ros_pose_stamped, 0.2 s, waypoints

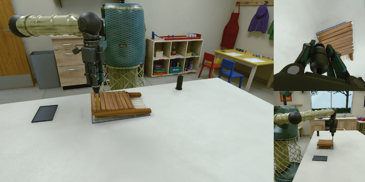R 765 -124 229, 0 0 -100, -89 45 0, 35. Base. Camera 1463 4 517, -89 8 -45, 8 100 2
pose: {position: {x: 0.7653, y: -0.1236, z: 0.2293}, orientation: {x: 0.525, y: -0.851, z: 0.001, w: 0.002}}
gripper: {position: 0.0352}
base: {forward: 0.0000, left: 0.0000, turn_left: 0.000}

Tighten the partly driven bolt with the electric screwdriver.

pose: {position: {x: 0.7658, y: -0.1236, z: 0.2290}, orientation: {x: 0.699, y: -0.715, z: 0.001, w: 0.002}}
gripper: {position: 0.0253}
